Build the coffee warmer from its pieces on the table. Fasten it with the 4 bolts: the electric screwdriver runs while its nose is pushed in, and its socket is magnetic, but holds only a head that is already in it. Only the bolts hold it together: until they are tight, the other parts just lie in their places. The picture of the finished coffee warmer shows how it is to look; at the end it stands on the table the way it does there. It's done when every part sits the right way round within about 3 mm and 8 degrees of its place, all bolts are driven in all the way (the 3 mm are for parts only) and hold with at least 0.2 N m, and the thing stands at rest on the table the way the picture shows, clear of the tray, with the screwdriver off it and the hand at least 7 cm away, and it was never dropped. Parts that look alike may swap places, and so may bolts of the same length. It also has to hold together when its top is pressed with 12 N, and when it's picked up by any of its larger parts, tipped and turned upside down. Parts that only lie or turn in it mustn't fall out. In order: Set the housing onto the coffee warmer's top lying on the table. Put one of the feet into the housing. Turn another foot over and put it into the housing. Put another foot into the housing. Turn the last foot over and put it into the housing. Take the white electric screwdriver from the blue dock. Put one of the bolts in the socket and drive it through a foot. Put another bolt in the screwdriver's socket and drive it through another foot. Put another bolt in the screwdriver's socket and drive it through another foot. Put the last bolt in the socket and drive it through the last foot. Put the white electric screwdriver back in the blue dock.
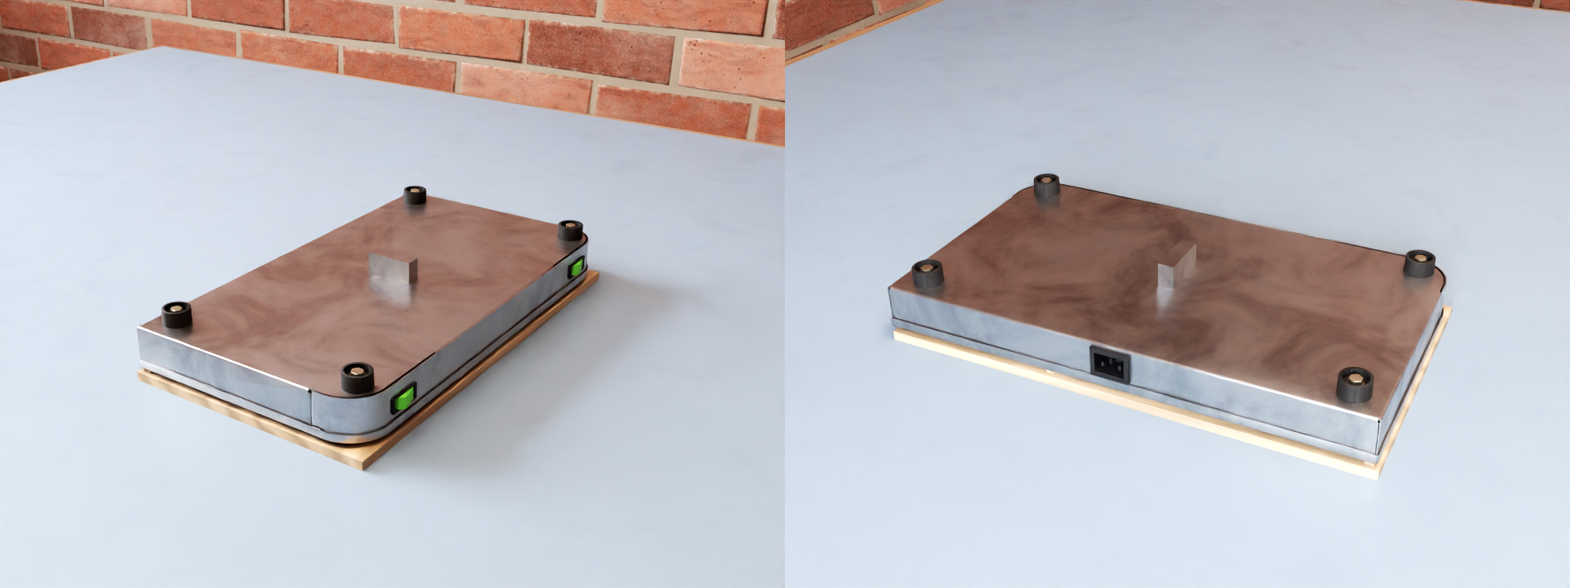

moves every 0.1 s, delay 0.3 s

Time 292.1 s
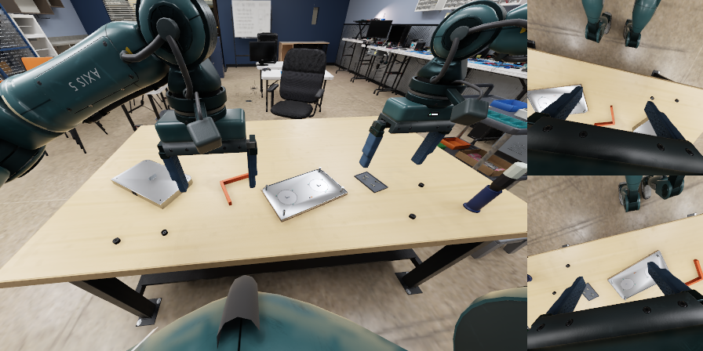C540 R567555324502600500400502493110e613493264 L479553306501600498400501494110e410528297 E495541

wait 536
B505500500
B517499500
B532498500
B545497500
B555497500
B560497500
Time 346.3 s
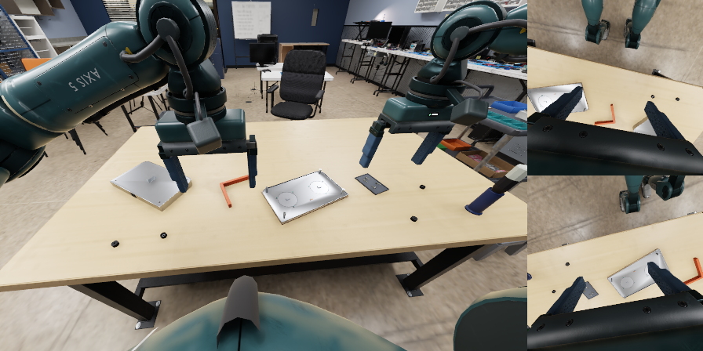C540 R567555325502600501400502493110e613493265 L479553306501600499400501494110e410528298 E495541

B560497500
B555497500
B546497500
B534498500
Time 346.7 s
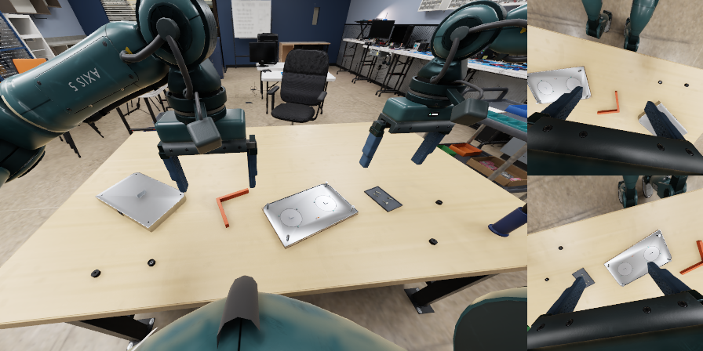C540 R567556324502600500400502493110e613492264 L479553306501600498400501494110e411528297 E495541

B519499500
hold
hold
hold
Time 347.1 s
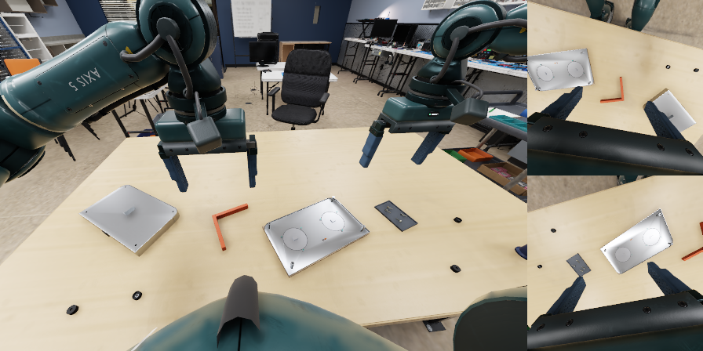C541 R567556324502600500400502493110e613492263 L479553306501600498400501494110e410528296 E495541

hold
hold
hold
hold
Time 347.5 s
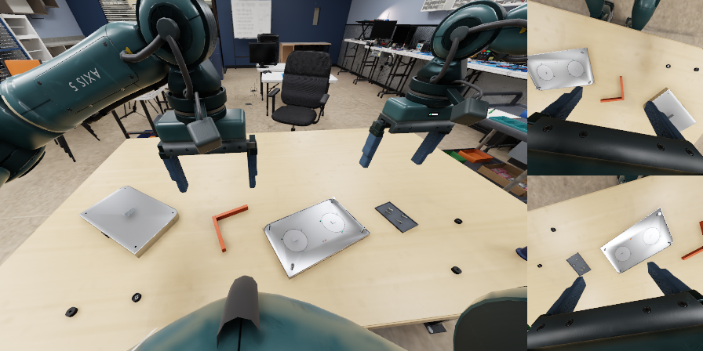C540 R567556324502600500400502493110e613492264 L479553306501600498400501494110e410528297 E495541

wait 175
L497502501500498500500
L492505503500494500494e490497495
L482510507500487500500e479493488
L473515510500479500491e470489481
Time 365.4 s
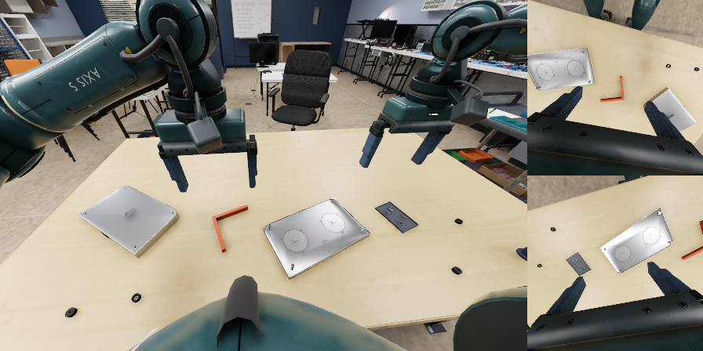C540 R567555324502600500400502493110e613492264 L478553306501600498400501494110e410528297 E495541

L464520513500473500500e465488475
L459523516500469500493e465494473
L456524518500467500500
L455524518500466500494
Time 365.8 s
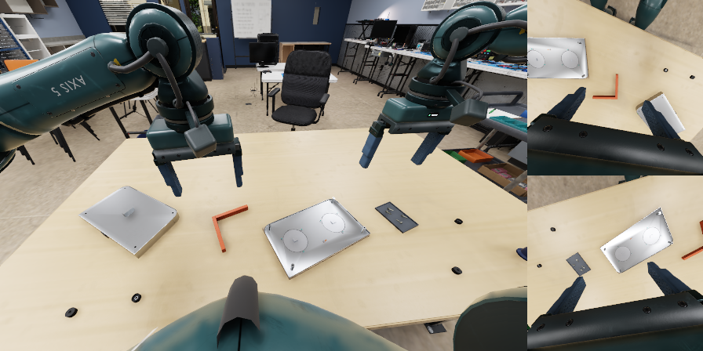C540 R567556324502600500400502493110e613493264 L468560310501600499406501466098e399524290 E495541

L455524517500466500500
L455524517500467500494
L456524518500467500500
L456523518501467501493
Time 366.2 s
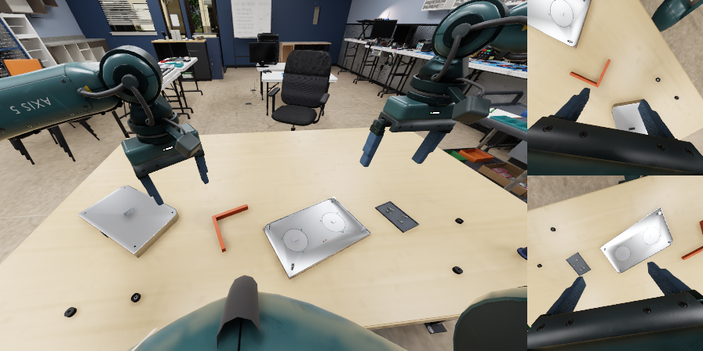C540 R567555324502600500400502493110e613492264 L451568316502600499429501429085e386528279 E495541

L456524517500467501500e486507482
L457524517500466500494
L456524518500466500500
L456525517500467500494
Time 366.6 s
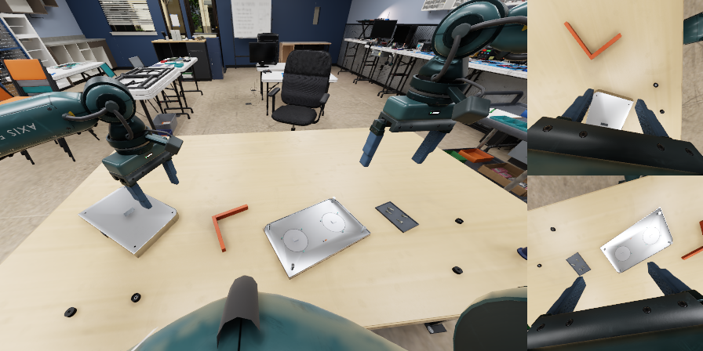C540 R567555324502600500400502493110e613492264 L433578323502600500471501404072e379533271 E495541

L456526516501467501500
L456526516501467501494
L456525517500467500500
L455525518500467500493
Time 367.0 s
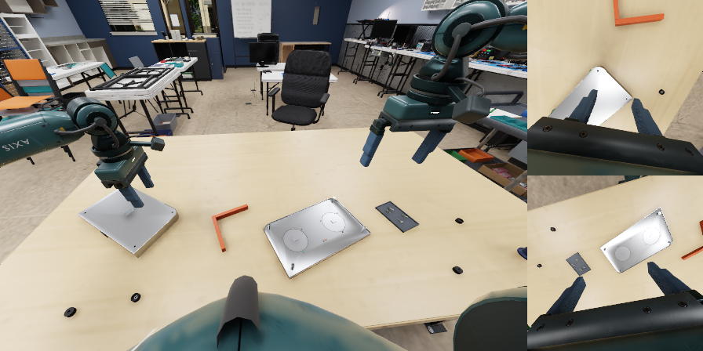C540 R567555324502600500400502493110e613492264 L415589330502600500520500402059e376537267 E495541

L455525518501467501500
L456525517501467501500
L464525514500472500500
L475526510500480500500
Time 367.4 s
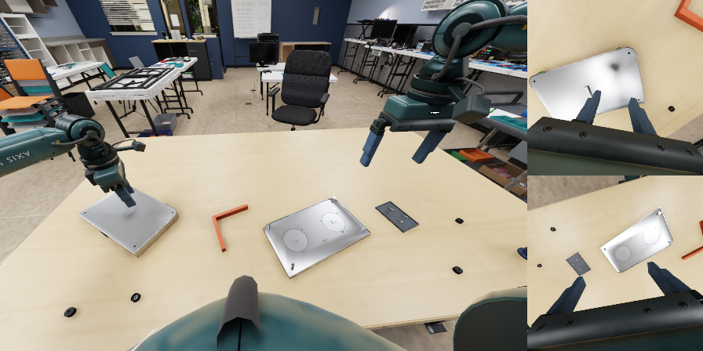C540 R567555324502600500400502493110e612492264 L396599337501600501564500423046e375541266 E495541

L487523506501489501500
L496518503501496501503e503503504
L500510501
L501504500500501500495
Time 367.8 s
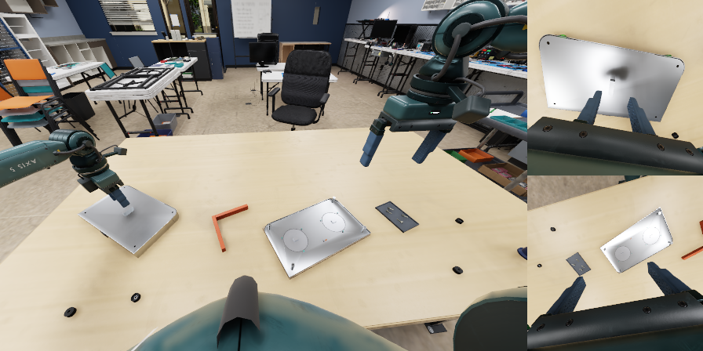C540 R567555324502600500400502493110e613492264 L383610342501600501587500451046e378545270 E495541

hold
hold
hold
hold
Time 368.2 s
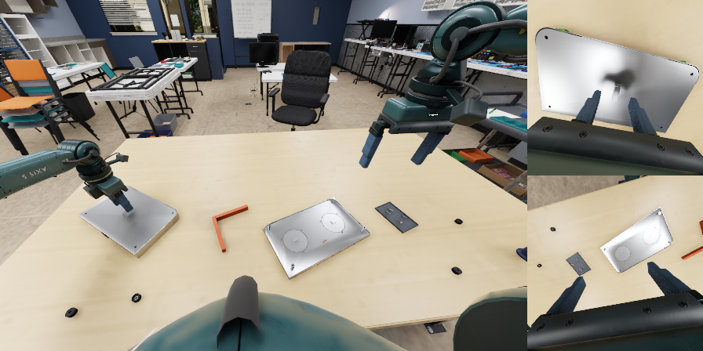C540 R567556324502600500400502493110e613493264 L383615342500600502588501452044e378546270 E495541

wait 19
L500501500
L500505500
L500509499500500500489
L500513499
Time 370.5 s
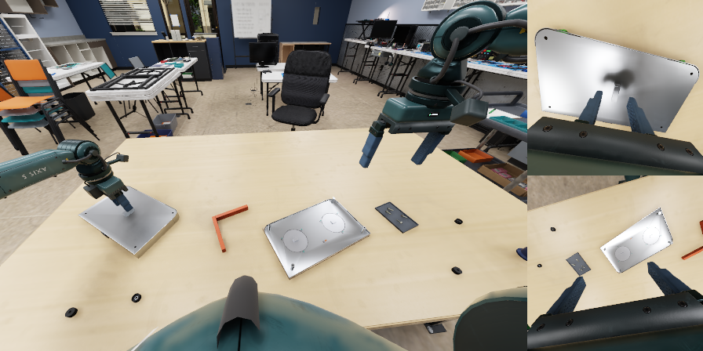C540 R567556324502600500400502493110e613493264 L383615342500600502588501452044e378546270 E495541

L501514499500500500482
L501513500
L501510500
L501506500
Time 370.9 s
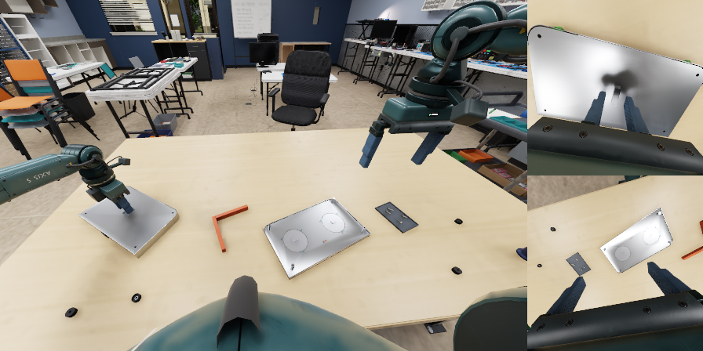C540 R567556324502600500400502493110e613493264 L383620342500600502588501452024e379548271 E495541

hold
hold
L500500500500500500476
hold
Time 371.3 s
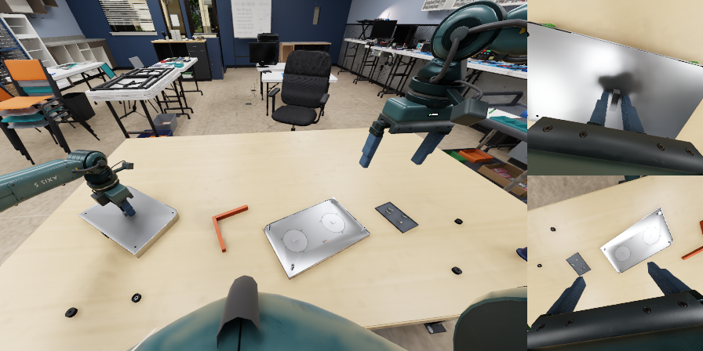C540 R567556324502600500400502493110e613493264 L383623342500600502588501452024e379549271 E495541

hold
hold
hold
hold
hold
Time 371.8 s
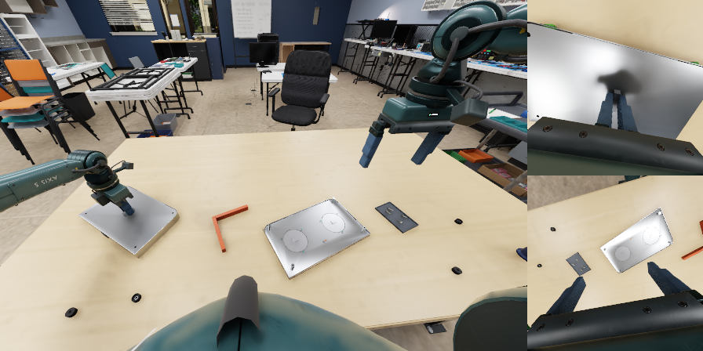C540 R567556324502600500400502493110e613493264 L383623342500600502588501452010e379549271 E495541

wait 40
L500497500
L500491499
L500480499
L500469500
L500462501
L500461502
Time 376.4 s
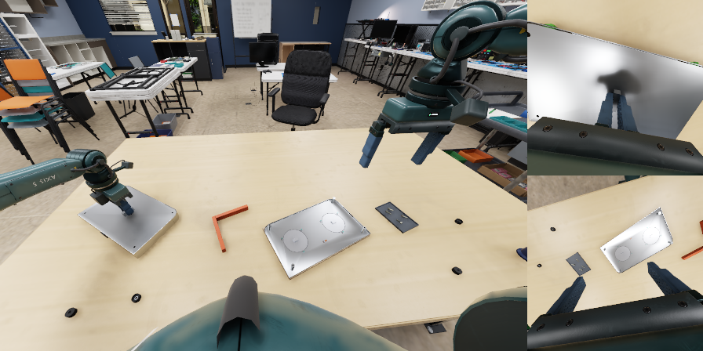C540 R567556324502600500400502493110e613493264 L384618342500600501588501452010e379548270 E495541

L499466501
L499476500
L500486499
hold
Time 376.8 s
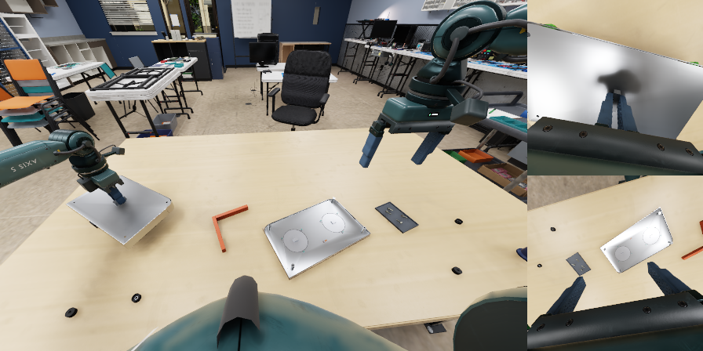C540 R567556324502600500400502493110e613492264 L383604342500600502588501452010e377542269 E495541

L500497500
hold
hold
hold
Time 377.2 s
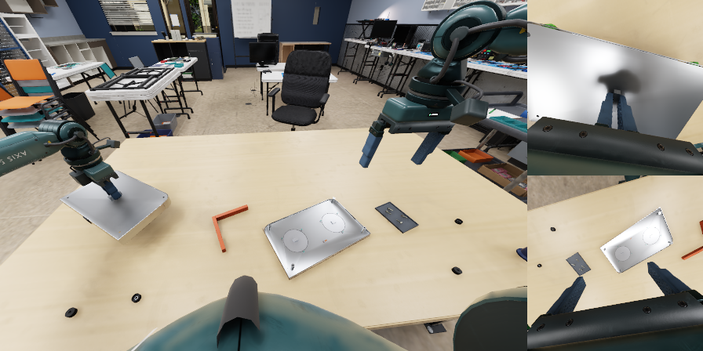C540 R567556324502600500400502493110e613492264 L383602342500600502588501452010e377541268 E495541

B500498500
B500493500
L501498500 B500488500
B500482500
B500477500
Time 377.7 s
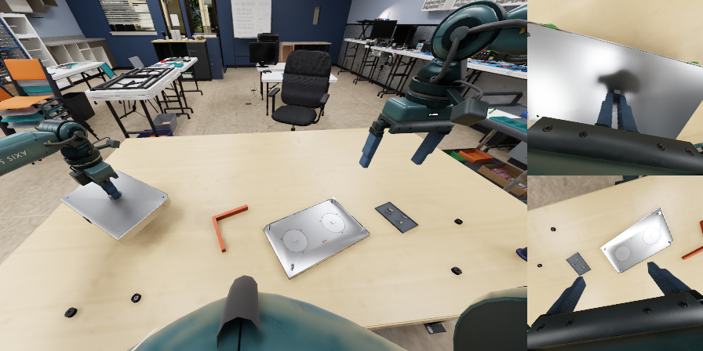C540 R567555324502600500400502493110e612492264 L383602342500600502588501452010e377541269 E495541

B500472500
B500469500
B500466500
B501464499
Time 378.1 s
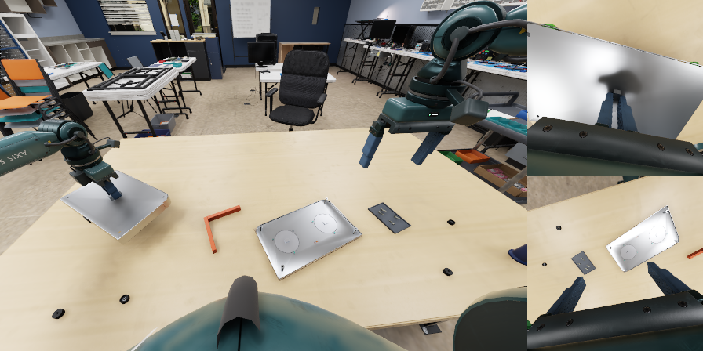C540 R567556324502600500400502493110e613492264 L383602342500600502588501452010e377541269 E495541

B501463499
B500463500
B500464500
B500465500
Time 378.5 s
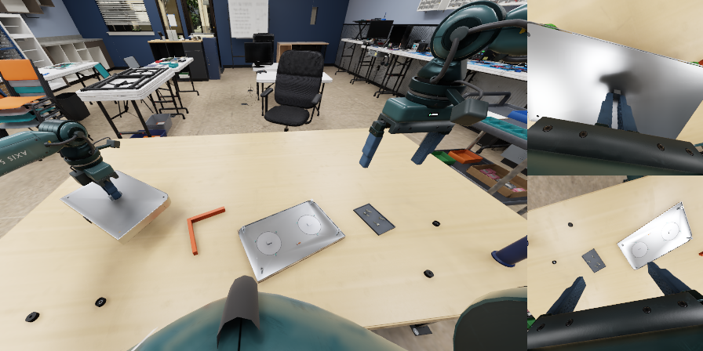C540 R567556324502600500400502493110e611492264 L383602342500600502588501452010e375541268 E495541

B501468500
B500471500
B500475500
B500479500
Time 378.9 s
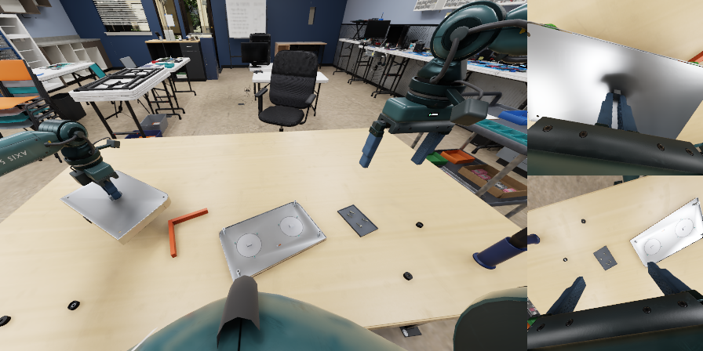C540 R567556324502600500400502493110e612493264 L383602342500600502588501452010e377541269 E495541

B500484500
B500490500
hold
hold
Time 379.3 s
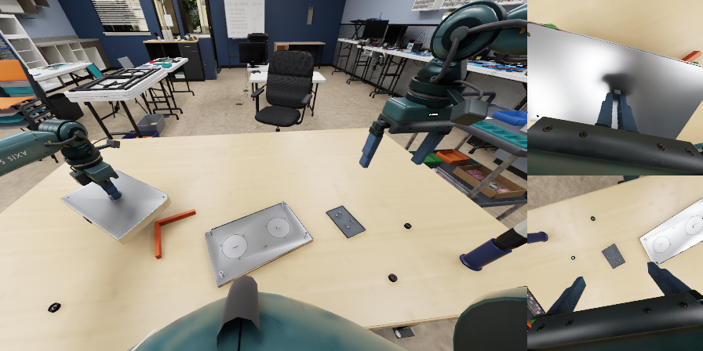C540 R567556324502600500400502493110e612493264 L383602342500600502588501452010e377541269 E495541

hold
hold
hold
hold
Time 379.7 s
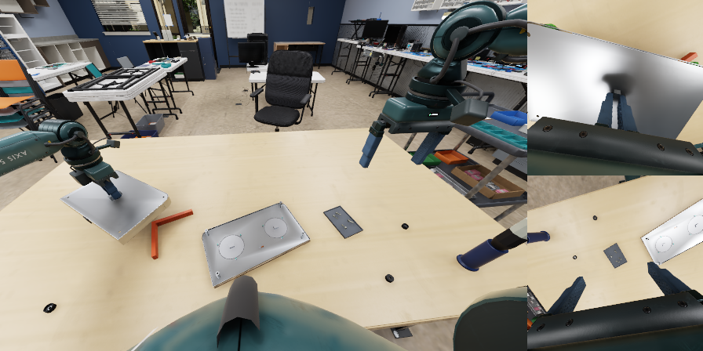C540 R567556324502600500400502493110e613493264 L383602342500600502588501452010e377541269 E495541

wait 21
E504500
E521500
E545500
E562500
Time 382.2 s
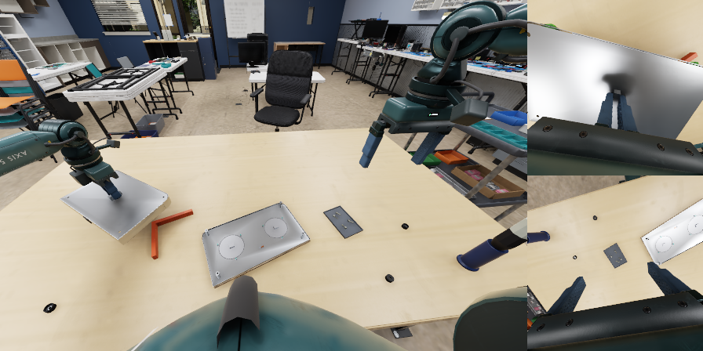C540 R567556324502600500400502493110e613493264 L383602342500600502588501452010e377541269 E495541

E557500
hold
hold
hold
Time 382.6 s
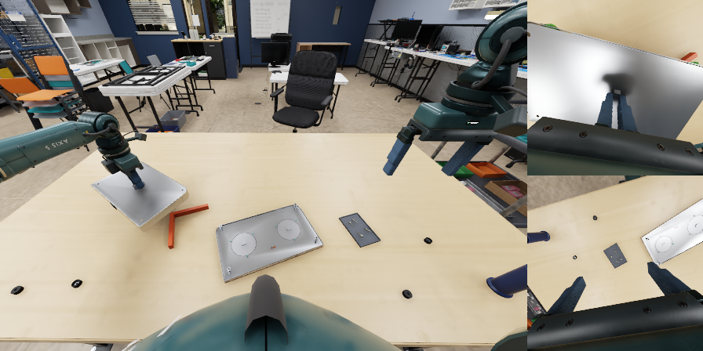C540 R583556311502600500401502511110e617493243 L405602361500600502578501437010e386541290 E505541

hold
hold
hold
hold
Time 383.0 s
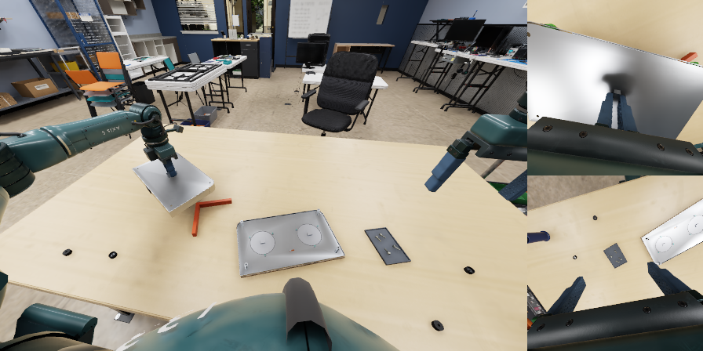C540 R590556303502600500402502520110e618493233 L418602369501600502572501430010e392541300 E510541

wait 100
L505498497500499500500
L511498494500497500500
L521499490500495500500
L530500486500493500500
L537501483500491500500
L539501482500490500500
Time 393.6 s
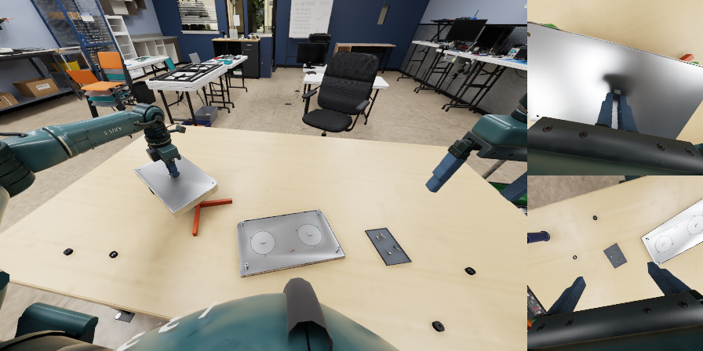C540 R590556303502600500402502520110e618493233 L422602367500600502575501434010e392541299 E510541

L541501481500490500500
L541501481500490499500
L541500480500490499500
L540500480500490500500
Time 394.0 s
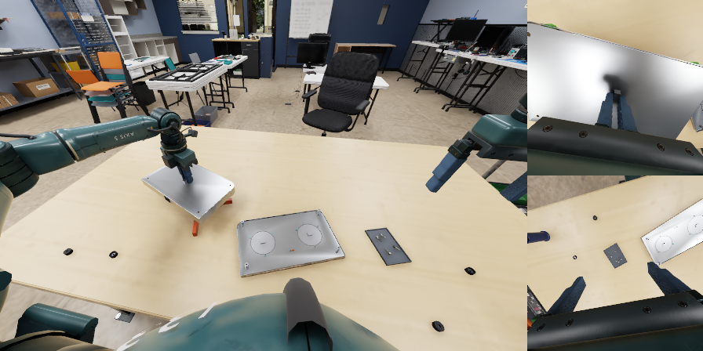C540 R590556303502600500402502520110e618492233 L439603359500600502584501445010e393542301 E510541

L539500480500491500500
L538500481500491500500e515499511
L538500482500490500500
L539501482500490500500
